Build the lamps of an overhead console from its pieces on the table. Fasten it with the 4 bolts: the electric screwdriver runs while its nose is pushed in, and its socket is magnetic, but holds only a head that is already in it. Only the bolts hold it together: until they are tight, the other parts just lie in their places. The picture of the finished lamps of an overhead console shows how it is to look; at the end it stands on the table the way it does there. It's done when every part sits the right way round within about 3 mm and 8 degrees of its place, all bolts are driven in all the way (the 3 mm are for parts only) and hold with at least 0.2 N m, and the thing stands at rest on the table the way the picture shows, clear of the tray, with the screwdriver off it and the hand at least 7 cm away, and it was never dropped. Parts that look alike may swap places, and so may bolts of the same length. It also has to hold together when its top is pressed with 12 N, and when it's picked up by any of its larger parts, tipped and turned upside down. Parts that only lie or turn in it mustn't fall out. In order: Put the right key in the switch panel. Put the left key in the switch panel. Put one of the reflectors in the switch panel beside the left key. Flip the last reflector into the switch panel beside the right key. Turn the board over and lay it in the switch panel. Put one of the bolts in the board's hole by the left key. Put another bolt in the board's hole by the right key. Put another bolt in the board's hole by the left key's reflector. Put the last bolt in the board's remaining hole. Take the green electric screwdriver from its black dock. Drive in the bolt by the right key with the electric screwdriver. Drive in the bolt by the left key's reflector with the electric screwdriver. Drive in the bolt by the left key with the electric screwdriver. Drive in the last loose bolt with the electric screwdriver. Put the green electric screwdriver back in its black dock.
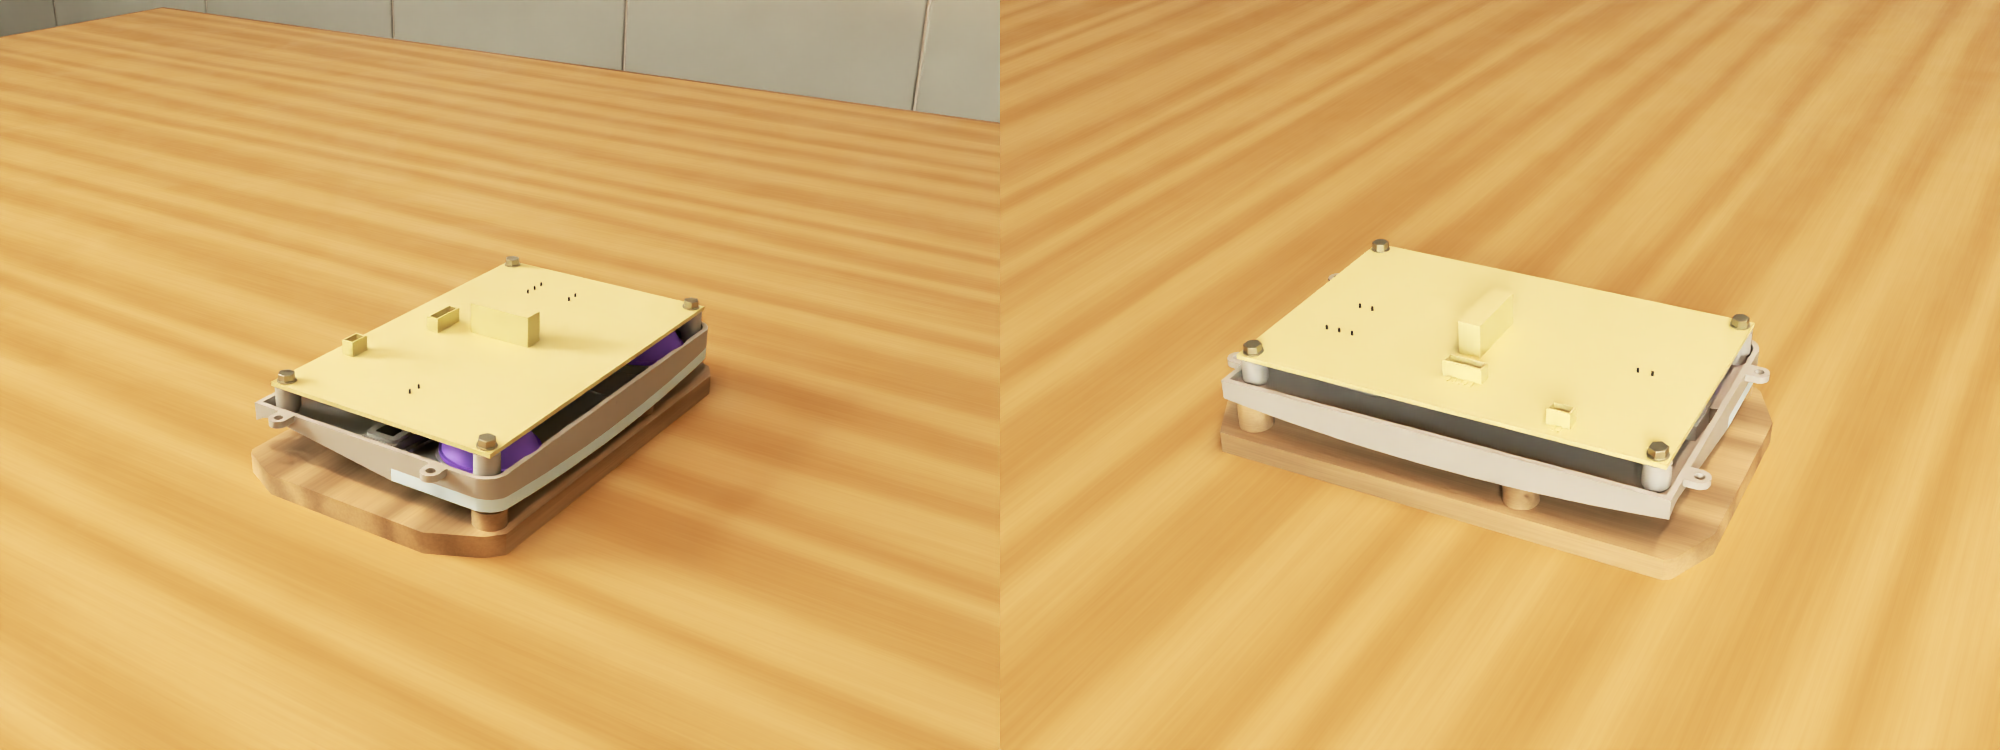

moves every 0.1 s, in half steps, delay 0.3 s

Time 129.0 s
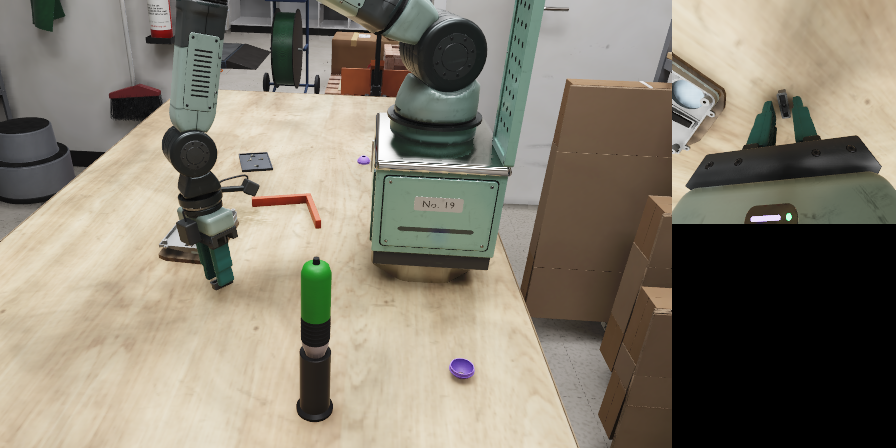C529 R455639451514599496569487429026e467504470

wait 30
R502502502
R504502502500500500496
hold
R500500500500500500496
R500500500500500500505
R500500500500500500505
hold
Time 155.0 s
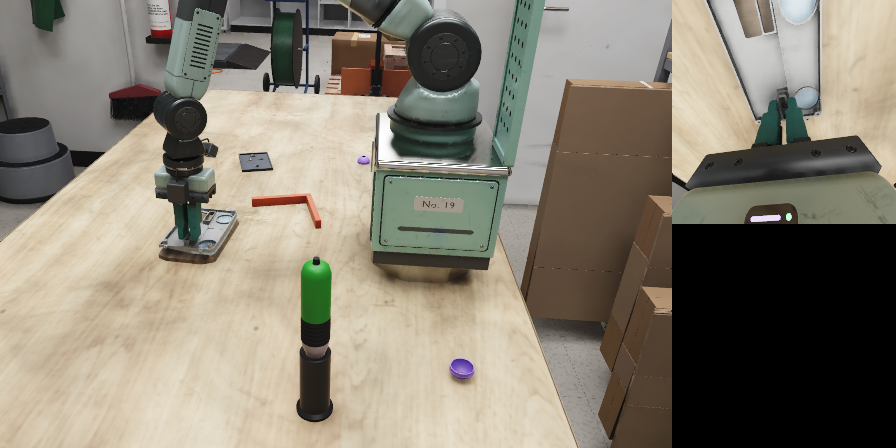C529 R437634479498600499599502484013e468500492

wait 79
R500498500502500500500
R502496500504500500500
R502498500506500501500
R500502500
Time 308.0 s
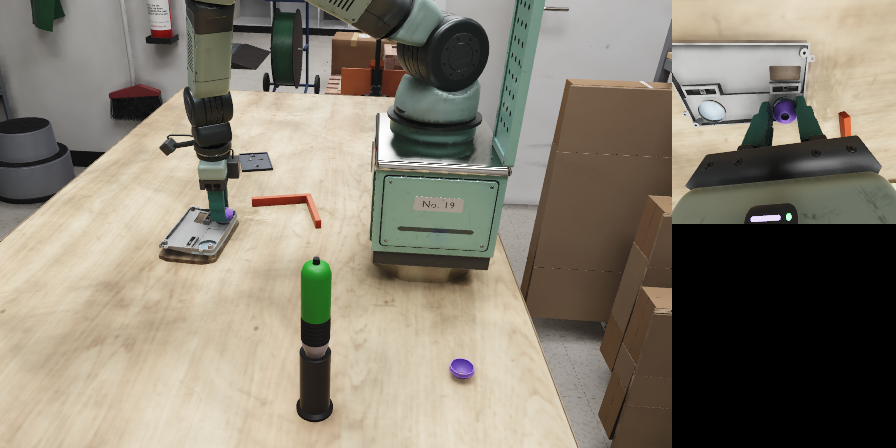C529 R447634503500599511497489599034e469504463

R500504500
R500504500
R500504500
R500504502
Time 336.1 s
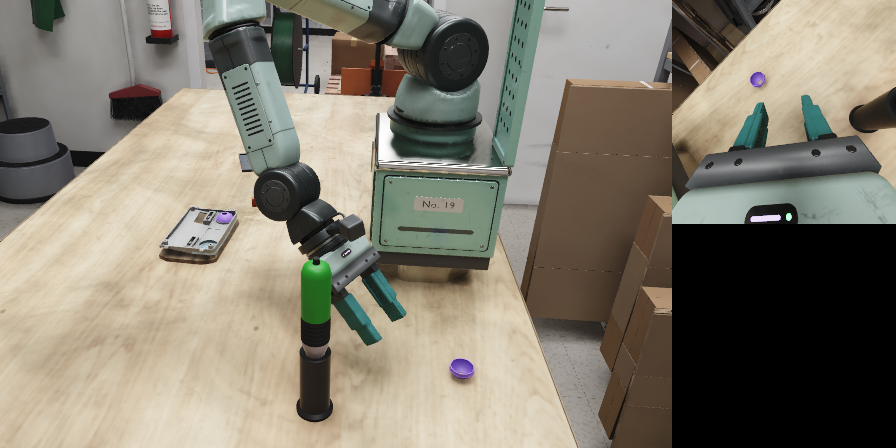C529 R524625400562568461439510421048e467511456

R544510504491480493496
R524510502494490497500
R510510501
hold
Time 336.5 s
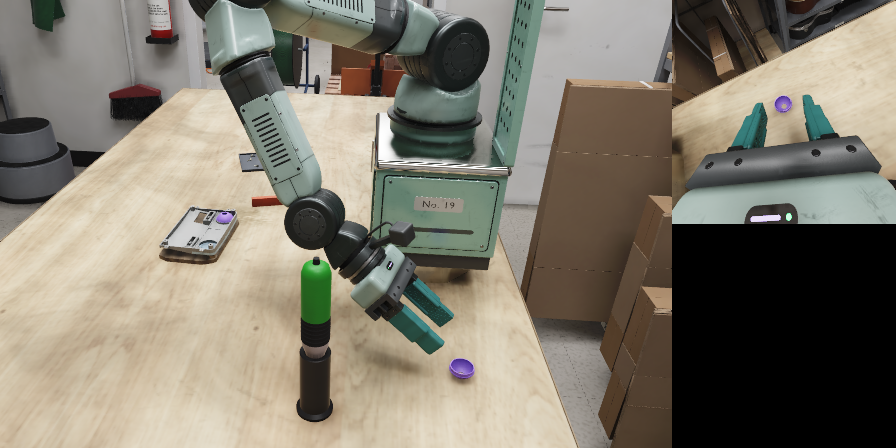C529 R541626399575559470462501407051e468520447

hold
hold
hold
hold
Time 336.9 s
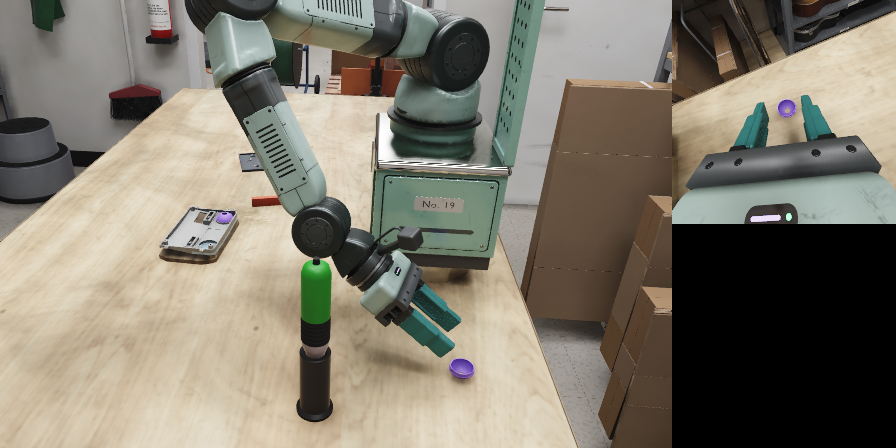C529 R543627399576558471465500406047e468524445

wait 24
R502504500
R506510499
R510522495
R515532493
R519536494
R520534496
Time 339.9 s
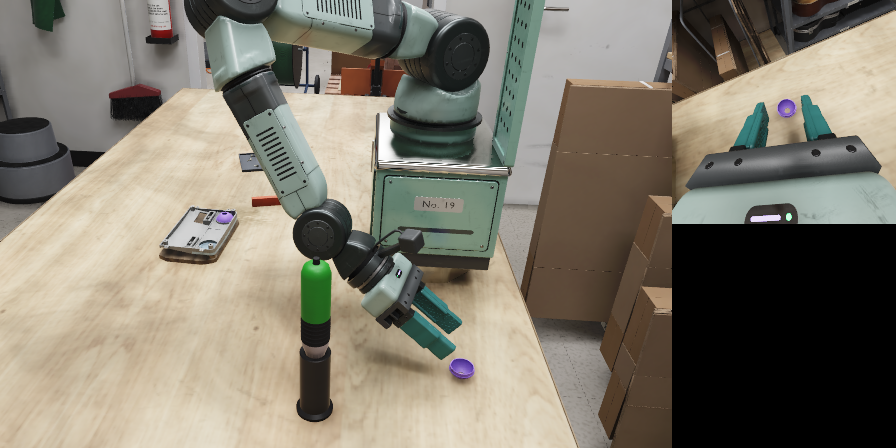C529 R544629399576558471465500406047e467525445

R516530495
R510524497
R506516497
R506510499
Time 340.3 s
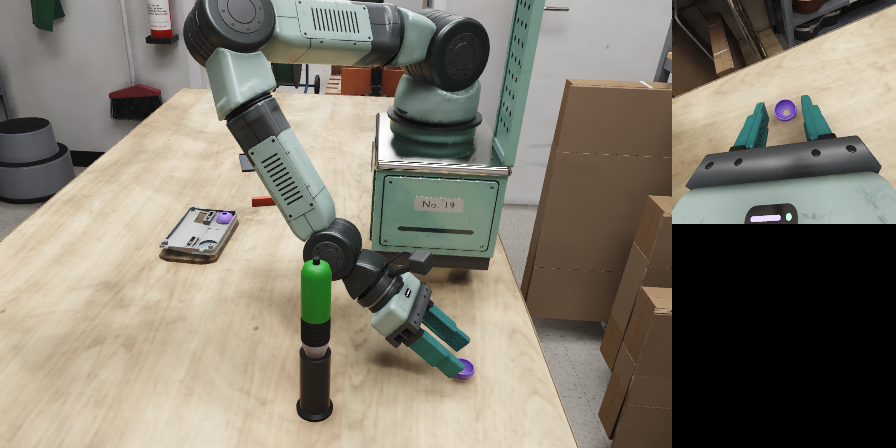C529 R548636398577558471465500406047e466533443

R504506500
R502504502500500498500
hold
hold
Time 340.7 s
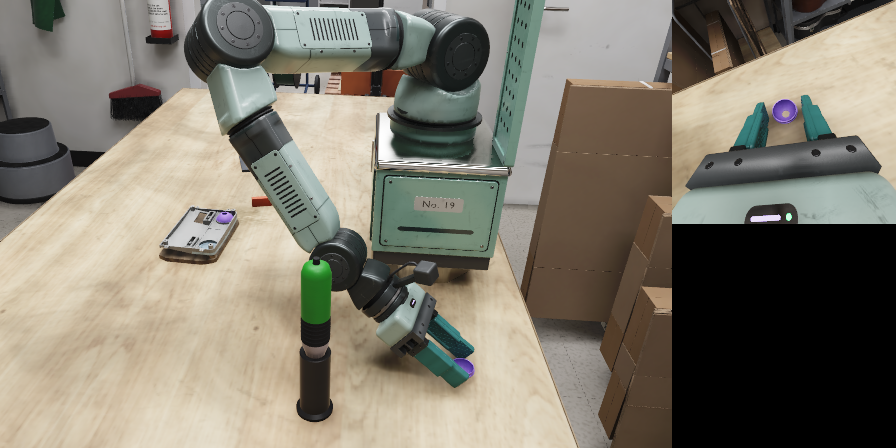C529 R549639397576558471465500406047e466538442

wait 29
R500500498500500500497
hold
R500500500
R500500500500500500497
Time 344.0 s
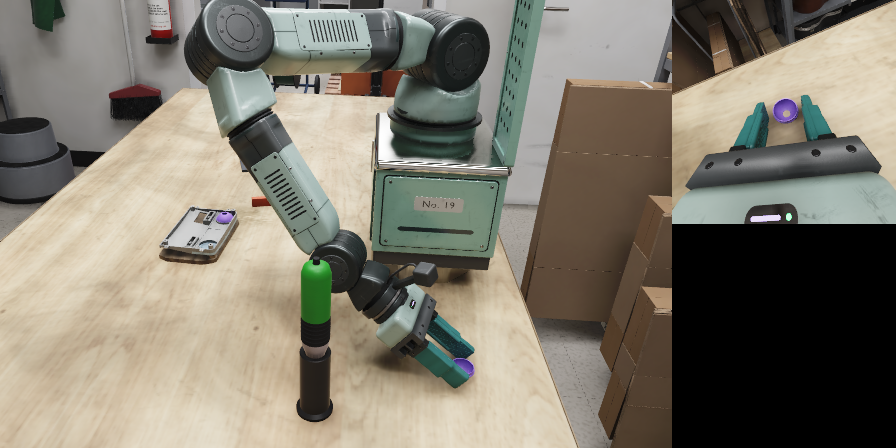C529 R549639397577557471465500406047e466539442

hold
R500500500500500500497
hold
R500500500500500500497
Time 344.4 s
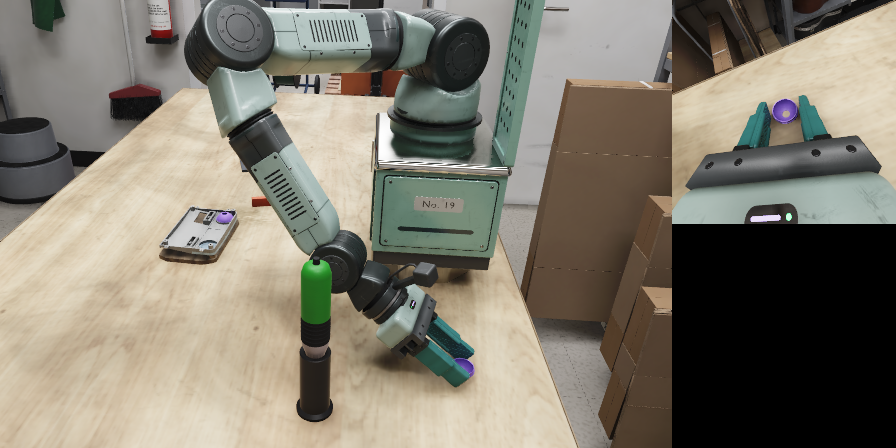C529 R549639397577557471465500406041e466539442

hold
R500500500500500500497
hold
hold
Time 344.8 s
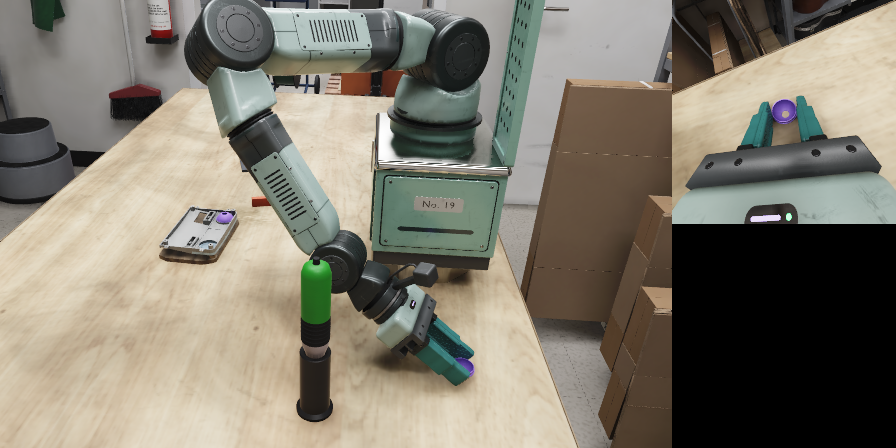C529 R549639397577557471465500406035e466539442

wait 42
R500498500
R500496500
R500490500
R498480498
R494472497
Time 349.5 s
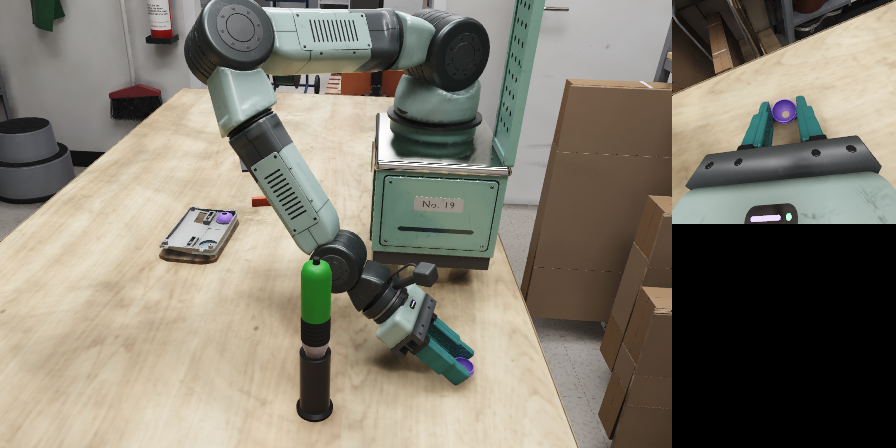C529 R549639397577557471465500406035e466539442

R484466497500502502500
R472464498498506504500
R452470500497510508500
R430478502497516514500
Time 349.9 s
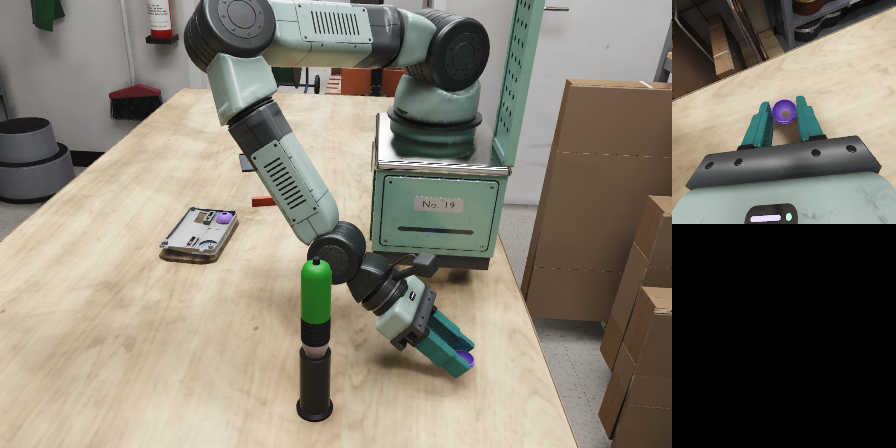C529 R548635397577557471465500406035e467535442

R405490506496520518500
R389498510494524520500
R380500520496524522500
R383498528500524524500
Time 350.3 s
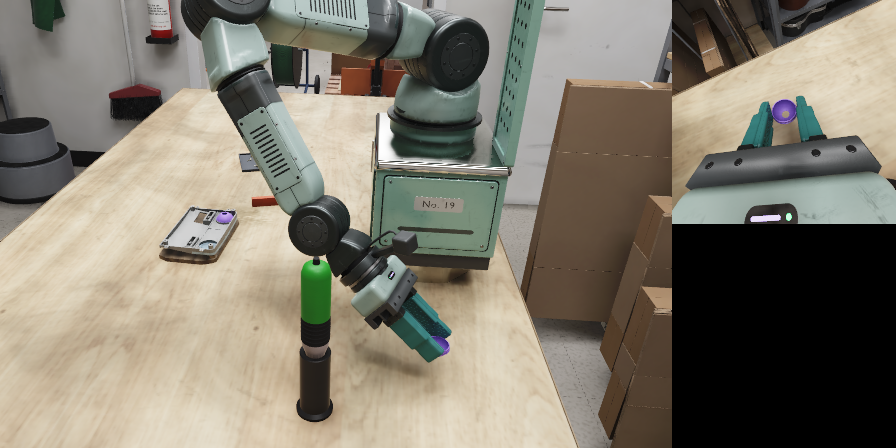C529 R537629397570562464457496410035e465526450

R384498540502526524500
R387500548502526522500
R389500555504524520500
R393500559508522521500
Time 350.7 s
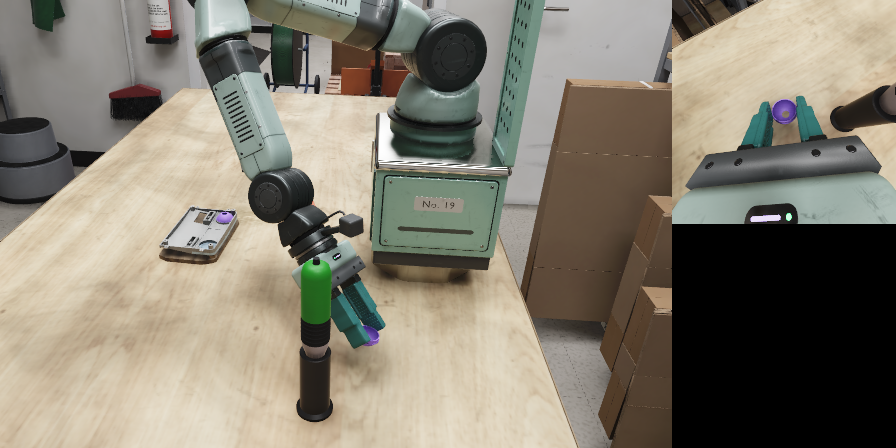C529 R513629402551571452443486419035e461519467

R398502567510522521500
R401502578510524519500
R404504586511524517500
R408504592513522517500
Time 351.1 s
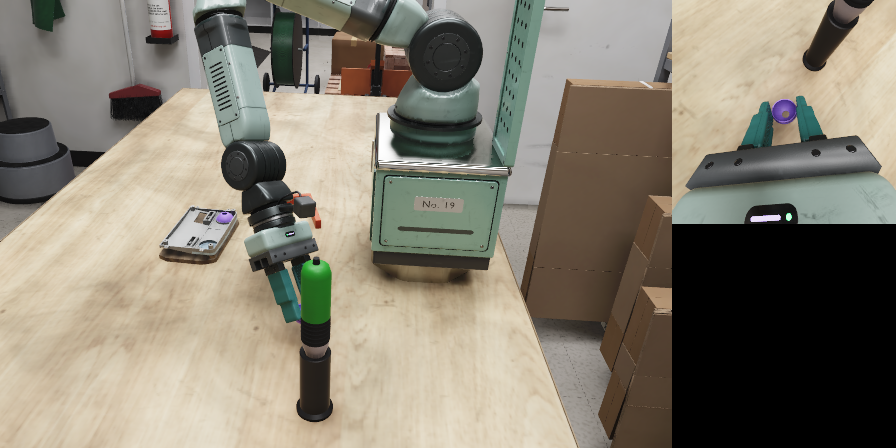C529 R490629414531580448433480429035e461513484

R417500599515520515500
R424498610515520513500
R434498613517520512500
R444502618517522510500
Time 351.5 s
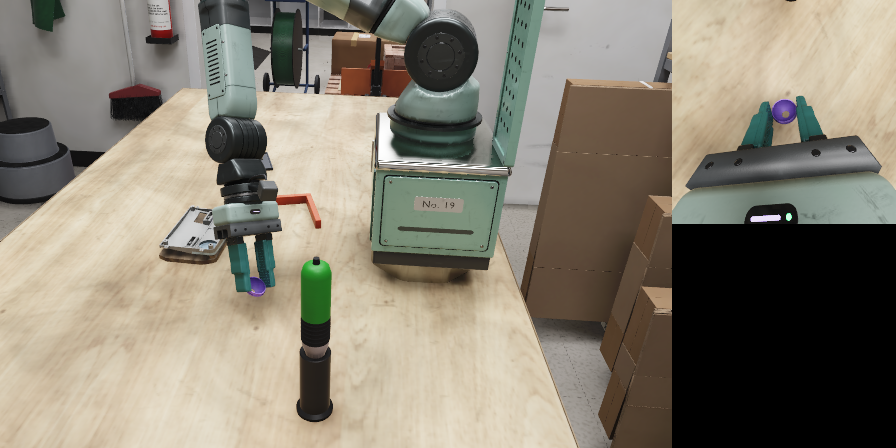C529 R471629433513587452425477438035e465507498

R453502620517522508500
R465502621518520506500
R472500620520518504500
R476498618520518504500
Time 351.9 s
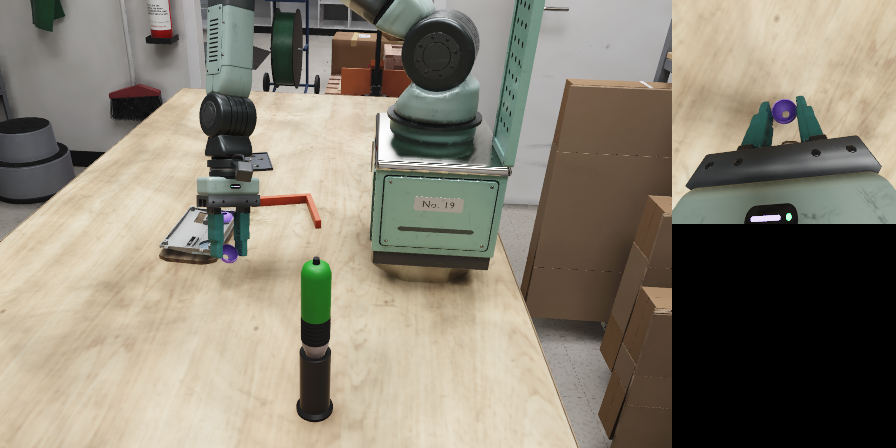C529 R458629457499592461418477448035e471500506

R484500619518518502500
R491502626518520500500
R501500627518520498500
R510496621518518496500
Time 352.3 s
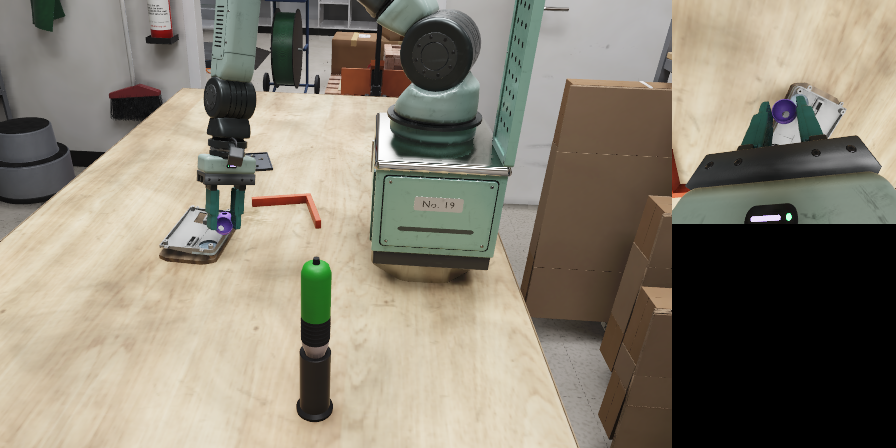C529 R453629481492596474412481456035e475495510

R519494624517518493500
R528494623517518491500
R536500618515518491500
R539506602513516491500
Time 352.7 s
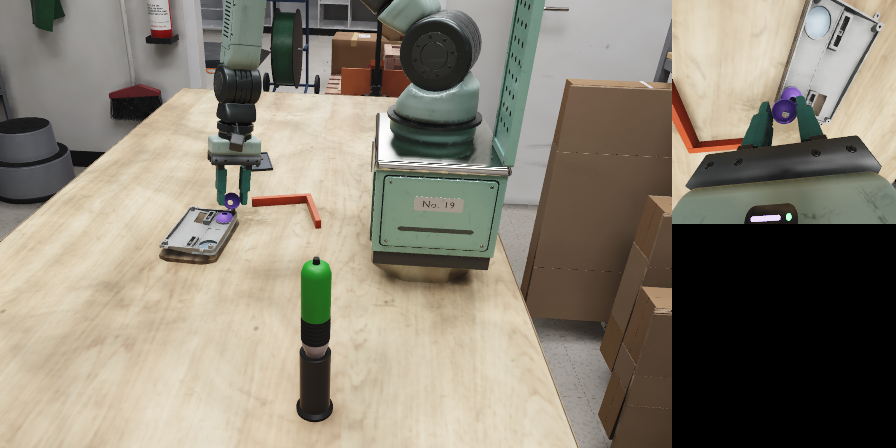C529 R454629507492599487406488467035e478492513

R539514582511512493500
R533516561509510493500
R523520540
R510520521502504498500
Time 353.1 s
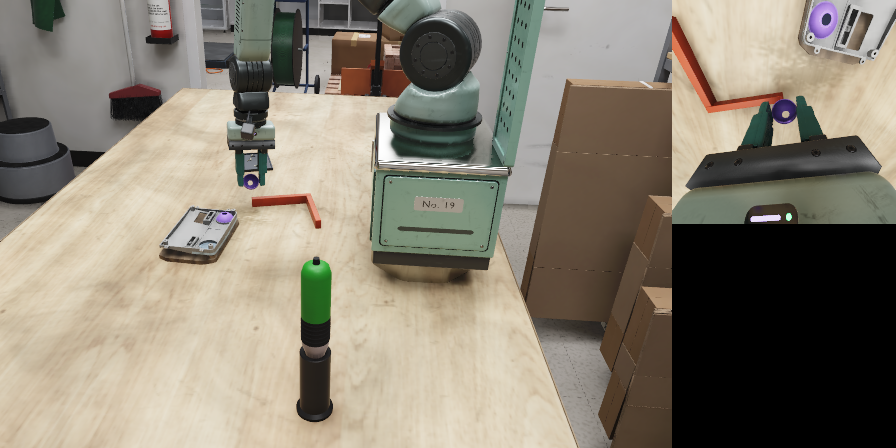C529 R461629530497600497403496478035e480492515

R505516510
R502512500
R498506498
hold
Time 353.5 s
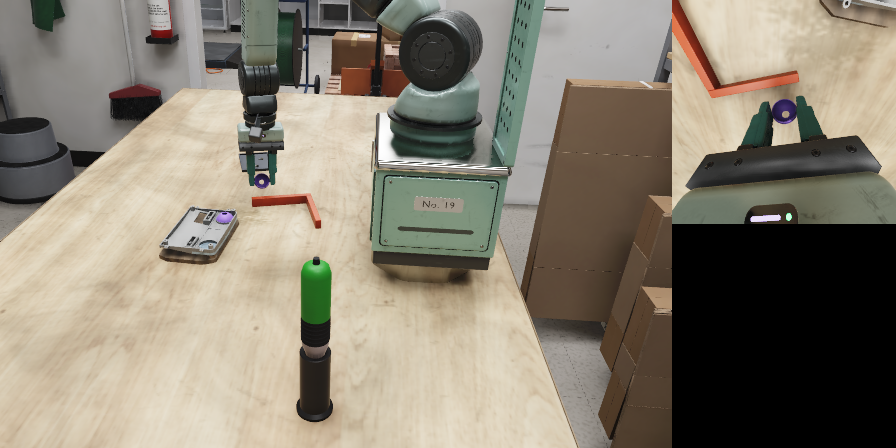C529 R465633538499600500402499482035e479495519

hold
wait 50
R500504498
R500506496
R501510492
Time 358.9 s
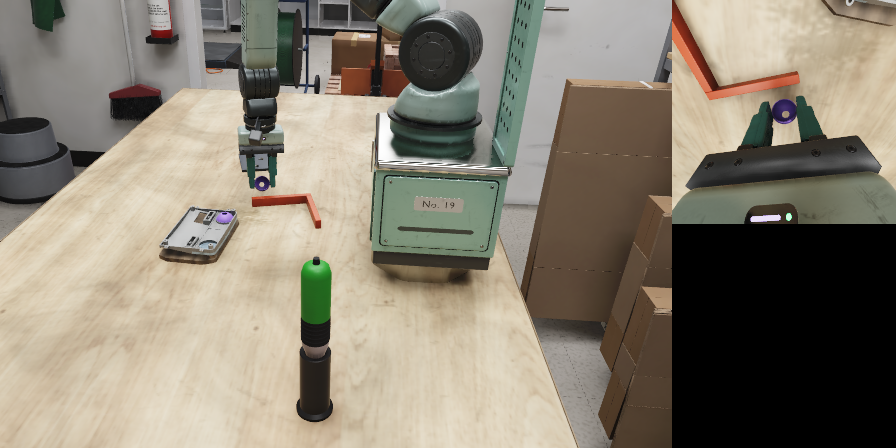C529 R465634537499600500402499482035e478496520

R501514490500498500500
R501514488
R501510488
R501502490
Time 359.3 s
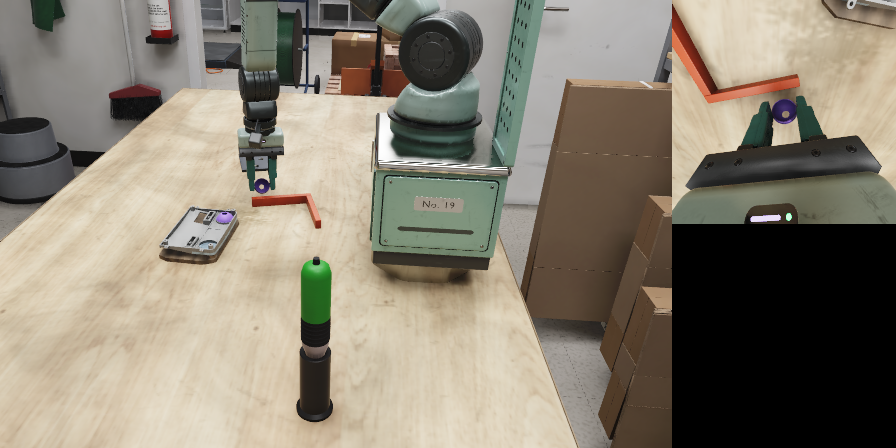C529 R465635536499600500402499482035e478497521

R503498492
R503496492
R501496492
R501494492
